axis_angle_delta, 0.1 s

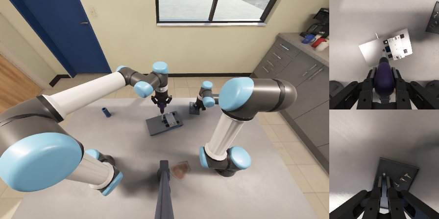R 536 -323 795, -1 1 -100, -10 100 1, 8. L 393 10 1033, 0 -1 -100, 0 -100 1, 34. Camera -86 -1 1616, 60 -1 -80, -1 -100 0

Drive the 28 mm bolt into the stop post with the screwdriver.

right position: 0.0 0.0 -0.4; rotation: -0.22 -0.73 0.65 0.1; gripper: 0.9
left position: 0.0 0.0 -0.1; rotation: -0.15 -0.99 -0.07 0.1; gripper: 2.5
